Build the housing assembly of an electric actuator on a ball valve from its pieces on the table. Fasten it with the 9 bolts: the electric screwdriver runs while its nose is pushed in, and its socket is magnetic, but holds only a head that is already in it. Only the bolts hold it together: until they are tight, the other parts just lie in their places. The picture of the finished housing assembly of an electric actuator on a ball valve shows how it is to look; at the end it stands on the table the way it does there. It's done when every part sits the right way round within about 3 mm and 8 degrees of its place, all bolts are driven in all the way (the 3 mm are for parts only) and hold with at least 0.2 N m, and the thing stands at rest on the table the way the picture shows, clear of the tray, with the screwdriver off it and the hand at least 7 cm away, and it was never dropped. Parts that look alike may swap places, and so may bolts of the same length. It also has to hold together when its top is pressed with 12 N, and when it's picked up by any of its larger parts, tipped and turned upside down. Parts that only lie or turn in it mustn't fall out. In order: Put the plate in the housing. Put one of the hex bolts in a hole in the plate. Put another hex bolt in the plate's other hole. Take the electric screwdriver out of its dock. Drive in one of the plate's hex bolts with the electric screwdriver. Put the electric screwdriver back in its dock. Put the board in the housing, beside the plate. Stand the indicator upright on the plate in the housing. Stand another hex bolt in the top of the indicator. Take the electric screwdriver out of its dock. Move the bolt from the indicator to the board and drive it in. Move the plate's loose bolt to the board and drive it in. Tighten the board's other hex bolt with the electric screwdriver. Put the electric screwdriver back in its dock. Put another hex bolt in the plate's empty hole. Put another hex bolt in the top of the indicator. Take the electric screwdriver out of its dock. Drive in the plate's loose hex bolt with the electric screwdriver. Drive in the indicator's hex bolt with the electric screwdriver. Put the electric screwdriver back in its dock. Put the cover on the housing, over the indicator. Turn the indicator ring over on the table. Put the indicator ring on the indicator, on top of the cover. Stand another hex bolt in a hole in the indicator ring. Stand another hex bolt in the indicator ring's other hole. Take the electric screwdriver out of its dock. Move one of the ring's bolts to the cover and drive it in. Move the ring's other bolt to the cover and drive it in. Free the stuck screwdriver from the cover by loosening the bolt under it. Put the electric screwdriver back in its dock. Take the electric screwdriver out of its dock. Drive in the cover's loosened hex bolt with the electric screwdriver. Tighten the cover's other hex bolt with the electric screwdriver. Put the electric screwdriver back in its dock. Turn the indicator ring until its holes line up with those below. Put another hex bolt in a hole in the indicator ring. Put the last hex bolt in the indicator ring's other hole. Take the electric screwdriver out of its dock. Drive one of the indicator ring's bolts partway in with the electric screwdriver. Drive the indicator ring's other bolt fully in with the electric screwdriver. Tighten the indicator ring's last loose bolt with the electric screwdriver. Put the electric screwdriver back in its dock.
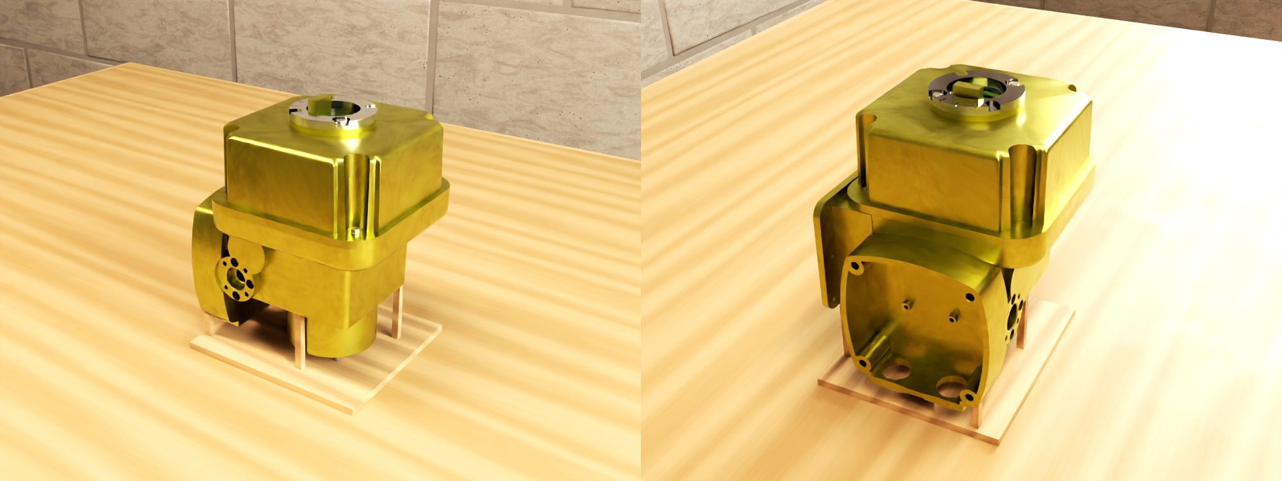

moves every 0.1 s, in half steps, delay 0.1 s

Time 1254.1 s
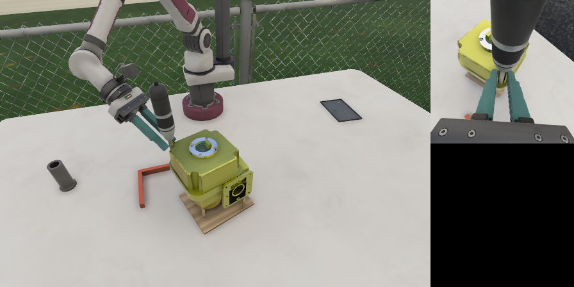C541 R471592356567564463451500413016

hold
hold
hold
hold
hold
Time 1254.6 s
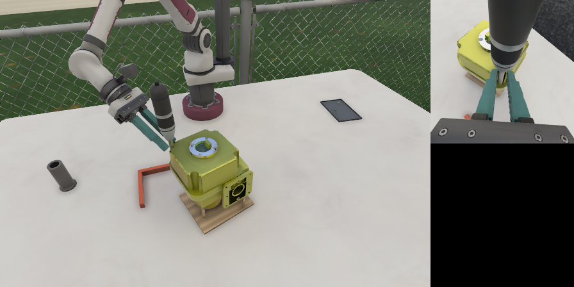C541 R471592355567564463451500413016

hold
hold
hold
hold
hold
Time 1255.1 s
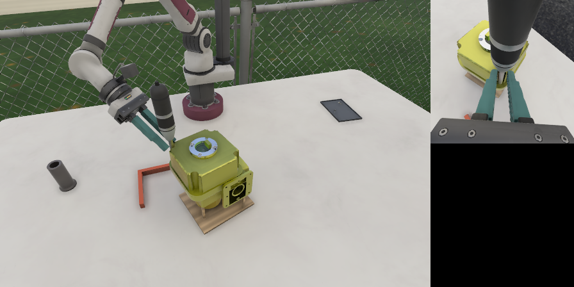C541 R471592355567564463451500413016

hold
hold
hold
hold
hold
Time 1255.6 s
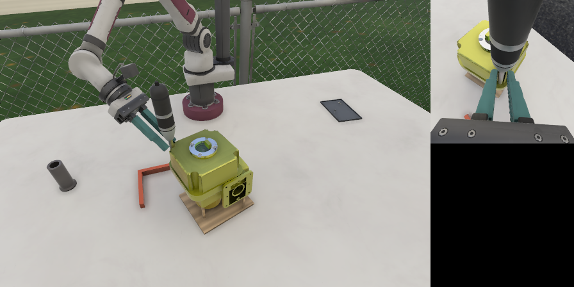C541 R471592355567564463451500413016

hold
hold
hold
hold
hold
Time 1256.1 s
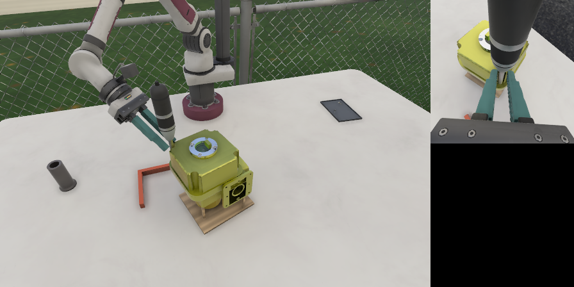C541 R471592355567564463451500413016

hold
hold
hold
hold
hold
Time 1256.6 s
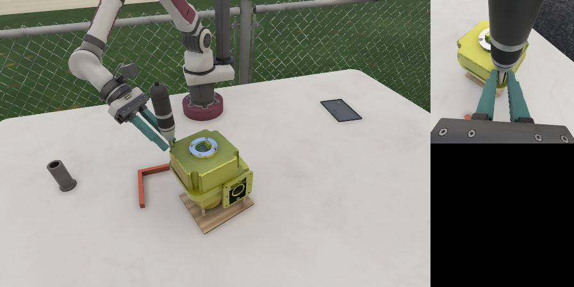C541 R471592355567564463451500413016

hold
hold
hold
hold
hold
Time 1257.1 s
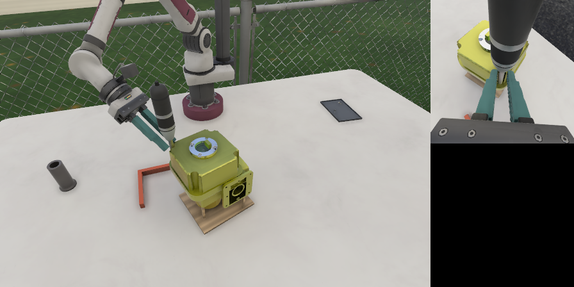C541 R471592355567564463451500413016

hold
hold
hold
hold
hold
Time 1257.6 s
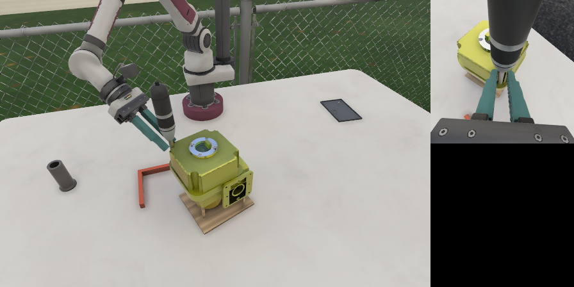C541 R471592355567564463451500413016

hold
hold
hold
hold
hold
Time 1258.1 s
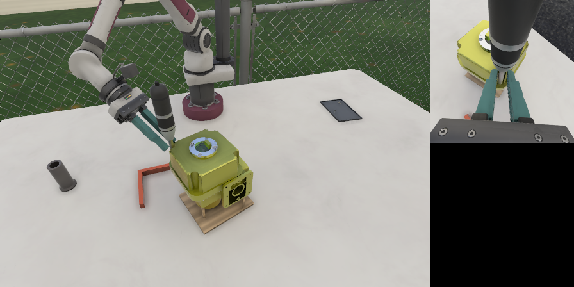C541 R471592355567564463451500413016

hold
hold
hold
hold
hold
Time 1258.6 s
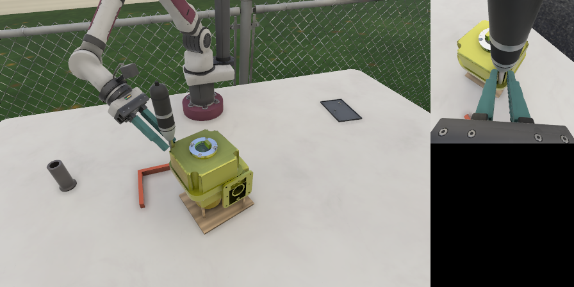C541 R471592355567564463451500413016

hold
hold
hold
hold
hold
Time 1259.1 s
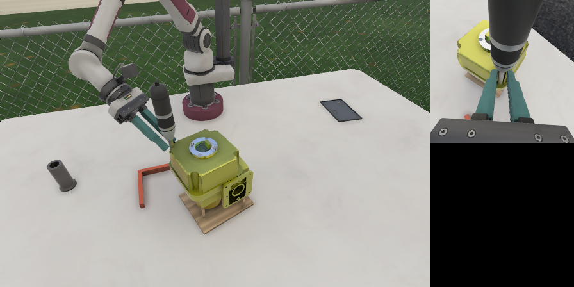C541 R471592355567564463451500413016

hold
hold
hold
hold
hold
